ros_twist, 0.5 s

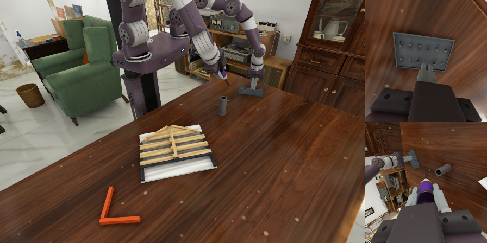R 445 -79 1042, 7 65 -75, 5 -76 -65, 35. L 524 277 809, 3 -1 -100, 99 15 3, 2. Base. Camera 753 -846 1423, -44 64 -63, 84 53 -5

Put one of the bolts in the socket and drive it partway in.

right_twist: {linear: {x: 0.000, y: -0.002, z: 0.000}, angular: {x: 0.00, y: 0.00, z: 0.00}}
right_gripper: {position: 0.000}
left_twist: {linear: {x: -0.034, y: -0.216, z: 0.097}, angular: {x: -0.66, y: -0.28, z: -0.09}}
left_gripper: {position: 0.000}
cmd_vel: {linear: {x: 0.000, y: 0.000}, angular: {z: 0.000}}
